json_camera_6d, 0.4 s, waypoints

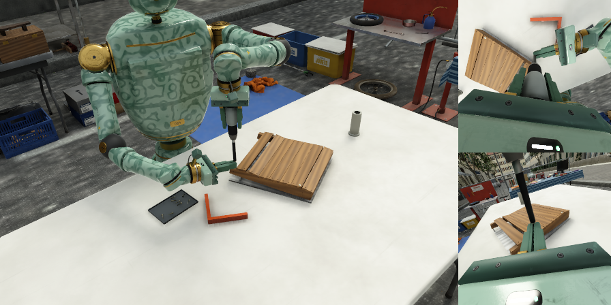R 11 41 1266, 91 -18 37, 40 50 -77, 1. L 10 -89 1181, 7 82 57, -99 -1 13, 36. Base. Camera 893, -6 -82 -57
{"right": {"position": [0.011, 0.041, 1.266], "rotation": [0.048, -0.849, -0.526, 0.402, 0.499, -0.768], "gripper": 0.001}, "left": {"position": [0.010, -0.089, 1.181], "rotation": [-0.114, 0.574, -0.811, -0.991, -0.010, 0.132], "gripper": 0.036}, "base": [0.000, 0.000, 0.000]}

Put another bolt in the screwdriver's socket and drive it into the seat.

{"right": {"position": [0.012, 0.039, 1.265], "rotation": [0.041, -0.848, -0.529, 0.402, 0.498, -0.768], "gripper": 0.000}, "left": {"position": [0.010, -0.084, 1.184], "rotation": [-0.114, 0.572, -0.812, -0.992, -0.018, 0.127], "gripper": 0.026}, "base": [0.000, 0.000, 0.000]}
